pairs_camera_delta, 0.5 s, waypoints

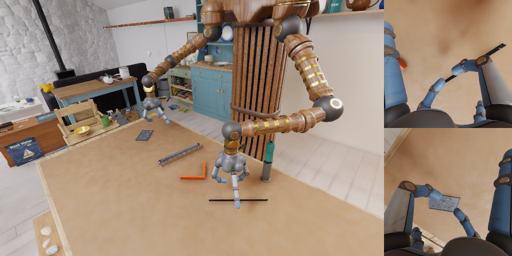R -269 -63 1374, 7 87 49, -65 41 -64, 48, tips 0 -34 163, 144 0 159, 0 34 163, -140 0 163. L 179 256 887, 7 87 49, 100 -8 1, 28, tips 0 25 161, 143 0 160, 0 -23 161, -144 0 160. Base. Camera 737, -7 -87 -49

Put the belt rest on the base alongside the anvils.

R: position x=+0 y=+0 z=+0 grip=+1 thumb thumb_x=+0 thumb_y=+0 thumb_z=+0 index index_x=+3 index_y=+0 index_z=-2 middle middle_x=+0 middle_y=+0 middle_z=+0 ring ring_x=-6 ring_y=+0 ring_z=-6 | L: position x=+26 y=+28 z=-54 rotation rx=-0.1 ry=+4.5 rz=+2.6 grip=+4 thumb thumb_x=+0 thumb_y=+0 thumb_z=+1 index index_x=+3 index_y=+0 index_z=-3 middle middle_x=+0 middle_y=-3 middle_z=+2 ring ring_x=-3 ring_y=+0 ring_z=-2 | base forward=+0 left=+0 turn_left=+0.0
